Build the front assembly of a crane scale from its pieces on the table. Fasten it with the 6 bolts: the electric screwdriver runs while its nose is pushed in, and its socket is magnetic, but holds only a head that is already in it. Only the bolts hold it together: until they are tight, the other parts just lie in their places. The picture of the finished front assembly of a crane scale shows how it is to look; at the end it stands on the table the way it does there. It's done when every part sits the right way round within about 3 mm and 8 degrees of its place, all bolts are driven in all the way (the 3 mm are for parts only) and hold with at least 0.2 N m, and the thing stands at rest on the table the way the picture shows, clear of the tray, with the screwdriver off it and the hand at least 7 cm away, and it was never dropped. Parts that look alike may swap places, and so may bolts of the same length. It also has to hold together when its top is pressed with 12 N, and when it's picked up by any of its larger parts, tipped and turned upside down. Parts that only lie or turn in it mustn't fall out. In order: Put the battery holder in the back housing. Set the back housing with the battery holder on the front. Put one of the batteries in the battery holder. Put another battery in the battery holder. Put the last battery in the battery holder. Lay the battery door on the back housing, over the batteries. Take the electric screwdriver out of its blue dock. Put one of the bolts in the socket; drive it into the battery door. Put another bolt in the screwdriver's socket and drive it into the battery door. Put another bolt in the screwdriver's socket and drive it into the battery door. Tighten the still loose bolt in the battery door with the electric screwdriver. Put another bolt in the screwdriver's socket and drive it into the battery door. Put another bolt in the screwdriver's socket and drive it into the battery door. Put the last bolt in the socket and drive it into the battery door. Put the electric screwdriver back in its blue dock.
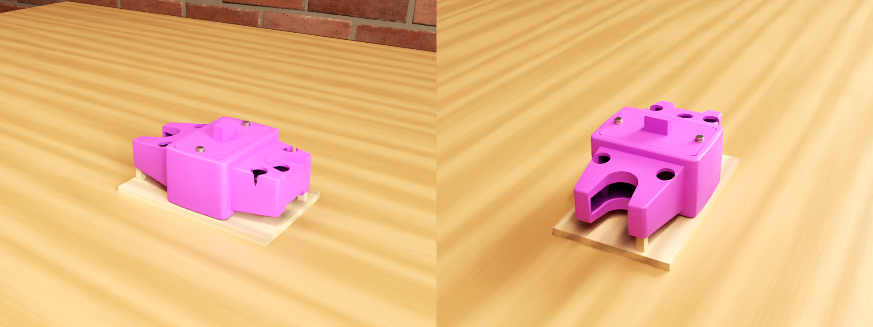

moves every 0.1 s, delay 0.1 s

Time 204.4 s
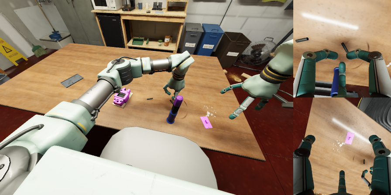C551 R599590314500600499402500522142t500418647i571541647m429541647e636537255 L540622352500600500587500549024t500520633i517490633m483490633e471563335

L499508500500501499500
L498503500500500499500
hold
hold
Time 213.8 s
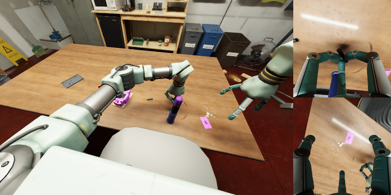C551 R601593314500600499402500521142t500418647i571541647m429541647e638538255 L542630349500600500587500549009t500515633i509493631m490493632e473570332

hold
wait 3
Li500503499
hold
hold
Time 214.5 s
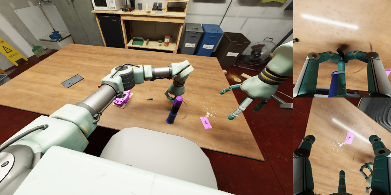C551 R601593314500600499402500521142t500418647i571541647m429541647e638538255 L542630349500600500587500549009t500515633i509493631m490493632e473570332

hold
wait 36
L499497499m500503498
L499494499
L497488498
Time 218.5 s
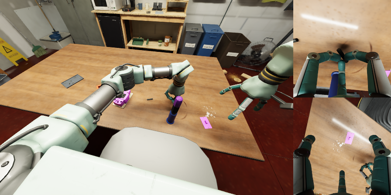C551 R601593314500600499402500521142t500418647i571541647m429541647e638538255 L542630349500600500587500549009t500515633i509493631m490493631e473570332

L492481498500498499500m500502499
L483477499499496499500
L470477500499493498500
L460480501499491498500
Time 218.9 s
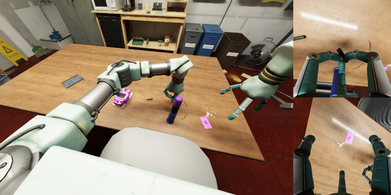C551 R601593314499600499402500521142t500418647i571541647m429541647e638538255 L538624349501600500586499551010t500515633i509493631m490493631e470567333

L452484501499489498500e452502507
L448488502498487498500
L446491502498487497500
L445494503498487497500m500502500
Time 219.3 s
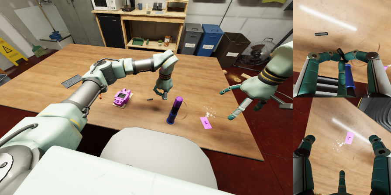C551 R601593314500600499402500520142t500418647i571541647m429541647e638538255 L521619349505600499577497563010t500515633i509493631m490493631e453567336

L444497502497487498500
L443498503497487498500
L443499502497487498500
L443499502498487498500t500497498
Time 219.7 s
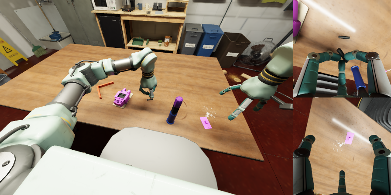C551 R601593314500600499402500520142t500418647i571541647m429541647e639538255 L501618350508600497566496575010t500515633i509493631m490493631e431569334

L442501502497486498500e448508482
L442501503497486498500
L441501503497487498500
L443498503497487498500
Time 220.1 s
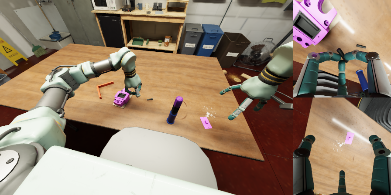C551 R601593314500600499402500521142t500418647i571541647m429541647e639538255 L480618351512599496551497586010t500515633i509493631m490493631e411571328

L445498503497488498500
L453500501497489498500
L464506500498492499500
L478510499499495499500
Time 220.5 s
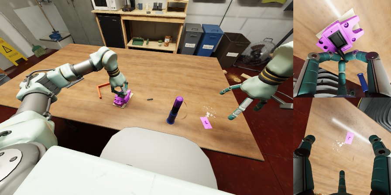C551 R601593314500600499402500521142t500418647i571541647m429541647e639538255 L460619352516599494536500593010t500515633i509493631m490493631e393570316

L490511498500498500500
L497508497
L500504498
hold
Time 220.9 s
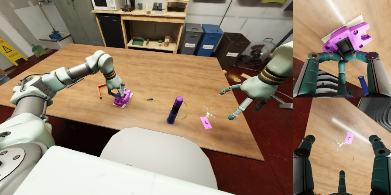C551 R601593314500600499402500521142t500418647i571541647m429541647e639538255 L457622352516599494535500594010t500515633i509493631m490493631e391572314

hold
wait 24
L500500499
L500504499
L500508499
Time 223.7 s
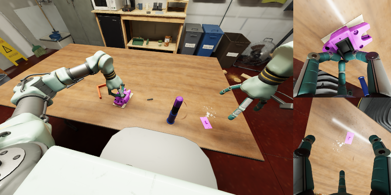C551 R601593314500600499402500521142t500418647i571541647m429541647e639538255 L457623352516599494535500594010t500515633i509493631m490493631e391572314

L500510500
L500509500
L500505500
L500502499t500498499i500502500
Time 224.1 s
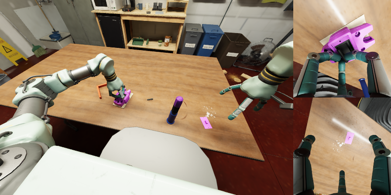C551 R601593314500600499402500521142t500418647i571541647m429541647e639538255 L457626352516599494535500594010t500515633i509493631m490493631e391574314

Lt500499500i500501500m500501500
Lt500501500i501499500m499499500
Lt500503500i502499500m498499500
Li503498500m497498500
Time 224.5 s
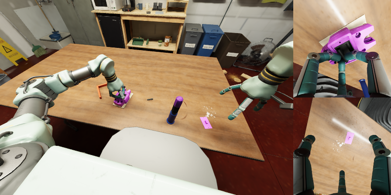C551 R601593314500600499402500521142t500418647i571541647m429541647e639538255 L457627352516599494535500594010t500515633i510493632m490493631e391574314

hold
hold
Li502499500
hold
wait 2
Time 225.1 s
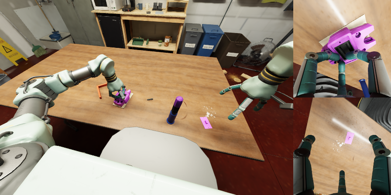C551 R601593314500600499402500521142t500418647i571541647m429541647e639538255 L457627352516599494535500594017t500518633i513491631m487491632e391574314

Li500500501
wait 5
L502498500501500502500t500504500i506497501m495498500
L504497503503500507500i508497502m495498501
L506495505505501510500t500507500i512495501m492496501
L506495507505501512500i510496501m494497501
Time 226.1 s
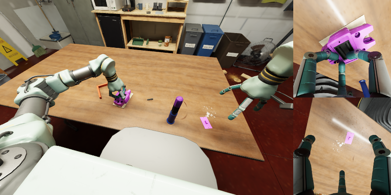C551 R601593314500600499402500521142t500418647i571541647m429541647e639538255 L458627352513599496535500594023t500521633i516490632m484490632e392574315

L505498505504500510500i504498500
L502502502
L499503500i498500500
L496501500
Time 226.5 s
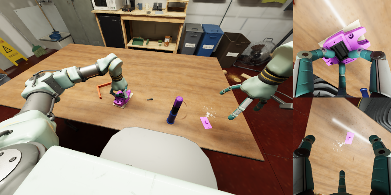C551 R601593314500600499402500520142t500418647i571541647m429541647e639538255 L459627355500600500535500594036t500526633i524487633m478487633e397571320

L495500501m499500500
L495499501
L496499501
L496498501
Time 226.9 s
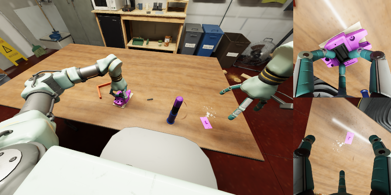C551 R601593314500600499402500520142t500418647i571541647m429541647e639538255 L458627355500600501535499594036t500526633i522487633m478487633e397571319

L497496501
L497494500
L498488500
L498481499
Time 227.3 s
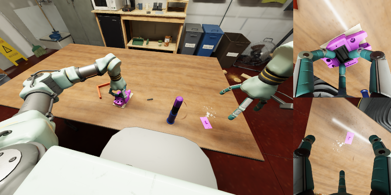C551 R601593314500600499402500521142t500418647i571541647m429541647e639538255 L457626356500600501535499594036t500526633i522487633m477487633e396571319

L499473498
L499469498
L499473498
L499484499
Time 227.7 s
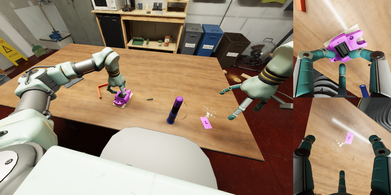C551 R601593314500600499402500521142t500418647i571541647m429541647e639538255 L456618356500600501535499594036t500526633i522487633m477487633e396566320

L499494499
hold
hold
hold
hold
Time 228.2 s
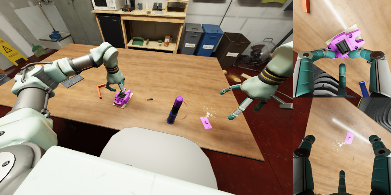C551 R601593314500600499402500521142t500418647i571541647m429541647e639538255 L456614356500600501535499594036t500526633i522487633m477487633e395564320

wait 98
L502499499i500501500
L507500500500498500500
L516501501500495500500t500499499i499501499m502501499
L527502501500491500500t500499500i499501500m501500500e524510514
L537503500500488500500
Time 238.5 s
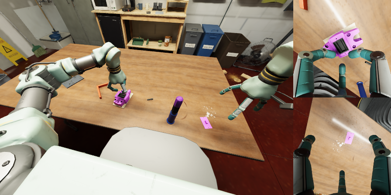C551 R601593314500600499402500521142t500418647i571541647m429541647e639538255 L460615356500600500531500595035t500525632i522487632m478488632e398564321

L545504500500486500500t500497499i495503498m505502498
L550504501501484500500t500493497i490505495m509505495
L552505500500483500500t500489494i485508491m515509491
L552506500500483500500t500490495
